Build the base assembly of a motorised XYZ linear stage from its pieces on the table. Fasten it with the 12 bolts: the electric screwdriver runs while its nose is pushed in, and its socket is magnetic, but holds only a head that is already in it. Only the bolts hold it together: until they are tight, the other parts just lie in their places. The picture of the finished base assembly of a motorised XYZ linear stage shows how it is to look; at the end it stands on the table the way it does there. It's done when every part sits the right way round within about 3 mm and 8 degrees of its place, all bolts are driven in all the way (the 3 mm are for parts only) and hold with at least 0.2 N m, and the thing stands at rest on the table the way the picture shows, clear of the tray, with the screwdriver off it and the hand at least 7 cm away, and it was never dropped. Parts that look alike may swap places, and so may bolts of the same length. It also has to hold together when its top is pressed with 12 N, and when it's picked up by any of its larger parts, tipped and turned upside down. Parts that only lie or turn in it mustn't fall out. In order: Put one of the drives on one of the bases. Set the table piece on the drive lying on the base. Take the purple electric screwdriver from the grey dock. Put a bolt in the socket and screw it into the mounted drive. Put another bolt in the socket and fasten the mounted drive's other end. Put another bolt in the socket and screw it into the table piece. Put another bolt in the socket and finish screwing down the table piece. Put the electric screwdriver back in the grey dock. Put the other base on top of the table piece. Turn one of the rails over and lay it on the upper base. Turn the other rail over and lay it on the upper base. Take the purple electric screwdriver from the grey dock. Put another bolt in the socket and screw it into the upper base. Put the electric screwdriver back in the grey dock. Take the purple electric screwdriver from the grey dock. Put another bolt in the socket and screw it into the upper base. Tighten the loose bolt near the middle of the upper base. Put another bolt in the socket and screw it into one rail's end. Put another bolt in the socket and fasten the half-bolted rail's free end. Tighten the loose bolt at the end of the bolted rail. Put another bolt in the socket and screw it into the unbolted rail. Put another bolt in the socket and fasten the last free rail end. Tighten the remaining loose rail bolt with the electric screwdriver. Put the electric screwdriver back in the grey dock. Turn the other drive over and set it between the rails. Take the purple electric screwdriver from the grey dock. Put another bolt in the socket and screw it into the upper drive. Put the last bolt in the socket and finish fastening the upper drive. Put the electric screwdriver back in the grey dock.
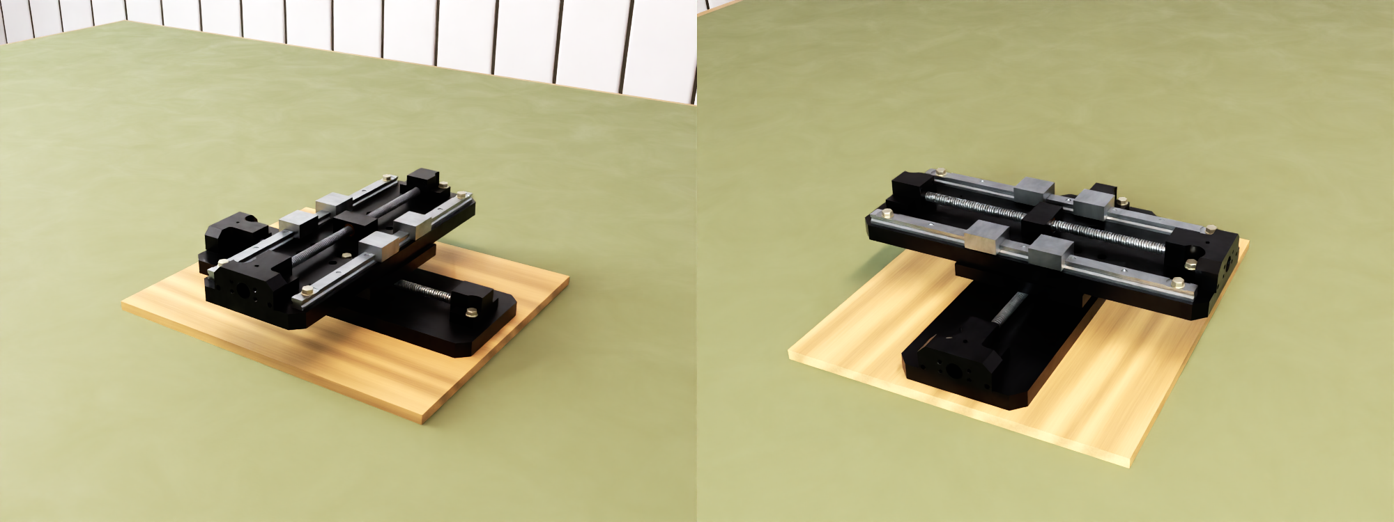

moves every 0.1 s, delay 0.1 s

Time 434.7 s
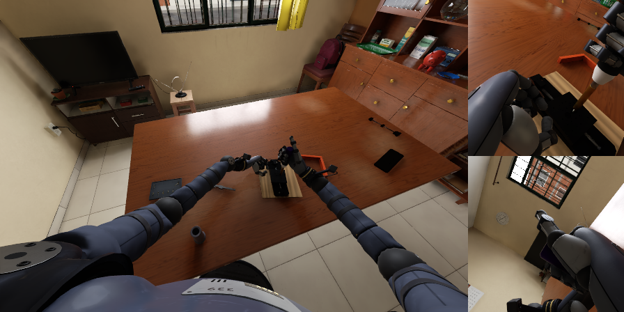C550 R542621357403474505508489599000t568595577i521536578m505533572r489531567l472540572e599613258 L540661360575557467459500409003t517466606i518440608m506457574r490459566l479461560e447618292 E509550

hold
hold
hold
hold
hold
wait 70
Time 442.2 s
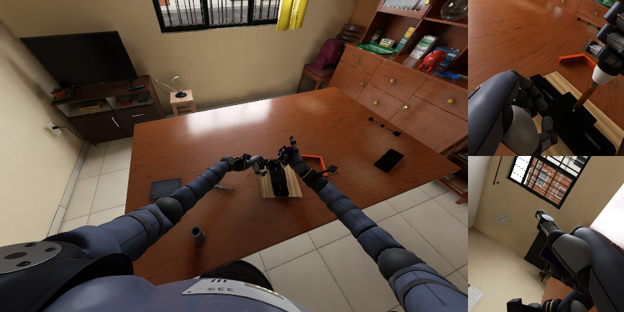C550 R542621357403474505508489599000t568595577i521536578m505533572r489531567l472540572e599613258 L540661360575557467459500409003t517466606i518440608m506457574r490459566l479461560e447618292 E509550

hold
hold
hold
hold
hold
hold
Rm500502494
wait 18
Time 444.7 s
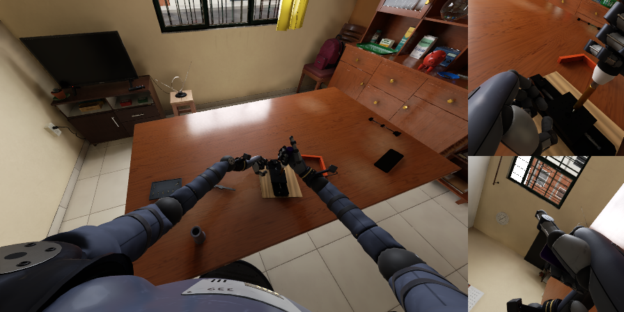C550 R542621357403474505508489599000t568595577i521536578m505533572r489531567l472540572e599613258 L540661360575557467459500409003t517466606i518440608m506457574r490459566l479461560e447618292 E509550

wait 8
R501501500500501501500
R503501501500501502500
R504501501501502503500
R503502501r499502495
Rl500500497
R500503501
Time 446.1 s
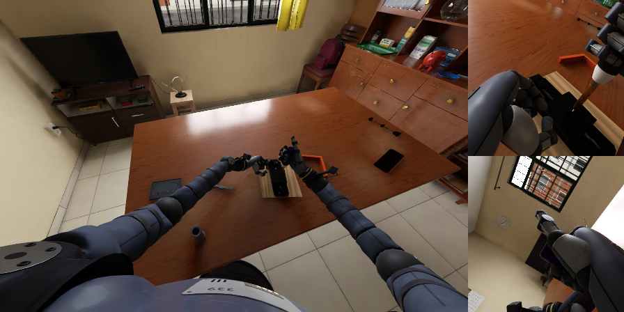C550 R543621358404472507510489599000t568596577i521536578m505533572r489531567l472539572e598614258 L540661360575557467459500409003t517466606i518440608m506457574r490459566l479461560e447618292 E509550

R500504501
hold
R500504500
hold
Rr500502495
hold
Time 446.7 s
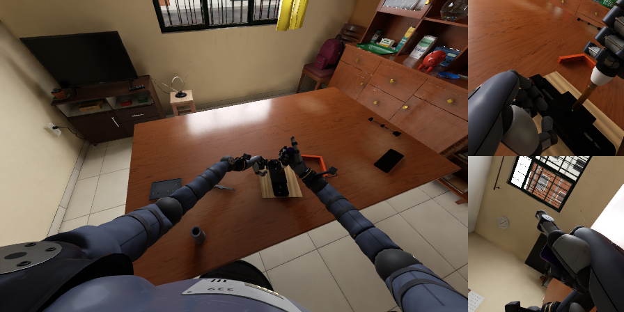C550 R543622358404472507510489599000t568596577i521536578m505533571r489531567l472539572e598614258 L540661360575557467459500409003t517466606i518440608m506457574r490459566l479461560e447618292 E509550

hold
hold
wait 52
R501502501
hold
R501502501
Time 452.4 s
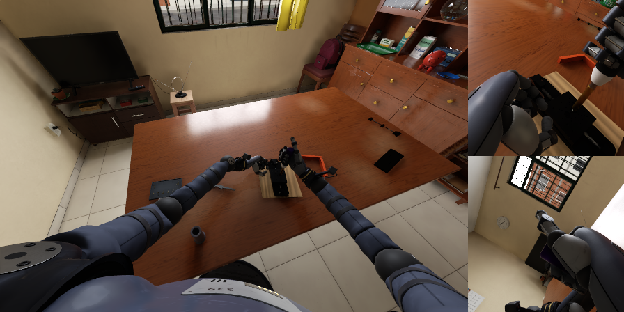C550 R543622358404472507510489599000t568596577i521536578m505533571r489531566l472539572e598614258 L540661360575557467459500409003t517466606i518440608m506457574r490459566l479461560e447618292 E509550

R502502501m500502494
hold
R502502501
hold
R502502501r500502495
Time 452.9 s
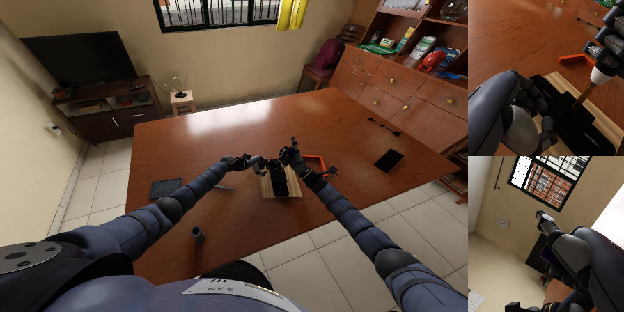C550 R543622358404472507510489599000t568596577i521536578m505533571r489530566l472539572e598614258 L540661360575557467459500409003t518466606i518440608m506457574r490459566l479461560e447618292 E509550

R503502501
hold
hold
hold
hold
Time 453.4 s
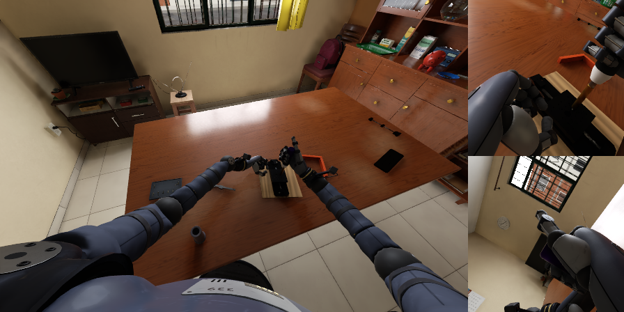C550 R544622358404471507510489599000t568596577i521536578m505533571r489530566l472539572e598614258 L540661360575557467459500409003t517466606i518440608m506457574r490459566l479461560e447618292 E509550

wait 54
R500502500
R499502499
R499501498
R499501498
R500502498
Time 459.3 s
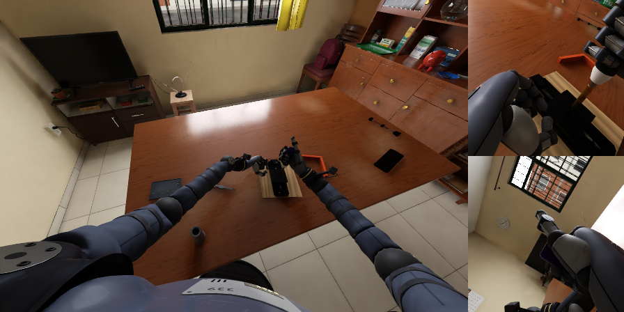C550 R543622358404472507510488599000t568596577i521536578m505533571r489530566l472539572e598614258 L540661360575557467459500409003t517466606i518440608m506457574r490459566l479461560e447618292 E509550

R500502498
hold
R499502500
R498502501
R498502502m500502494
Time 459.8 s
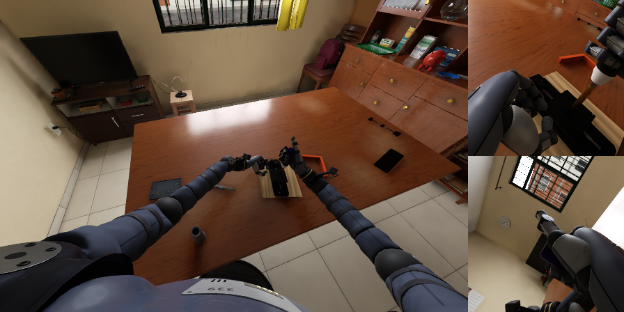C550 R543622357404472506510488599000t568596577i521536578m505533571r489530566l472539572e598614258 L540661360575557467459500409003t517466606i518440608m506457574r490459566l479461560e447618292 E509550

R498501502
hold
R499501499
R500501498
R500501498r500502495
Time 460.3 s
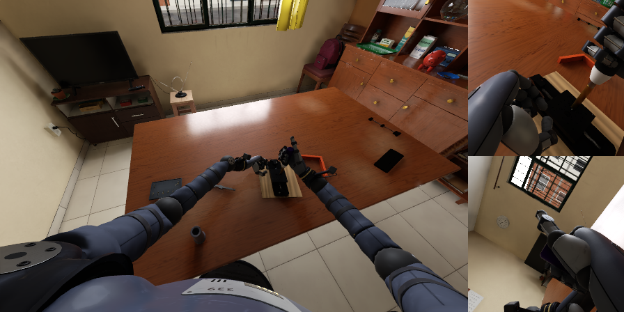C550 R543622358404473507510488599000t568596577i521536578m505533571r489530566l472539571e598614258 L540661360575557467459500409003t517466606i518440608m506457574r490459566l479461560e446618292 E509550

R500501497
hold
hold
R499502500
hold
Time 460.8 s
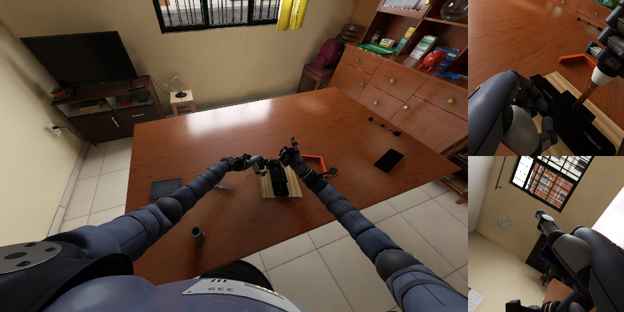C550 R543622357404473506510488599000t568596577i521535578m505533571r489530566l472539572e598614257 L540661360575557467459500409003t517466606i518440608m506457574r490459566l479461560e447618292 E509550

R498502500
hold
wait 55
R500502500
R501503501
R501504501
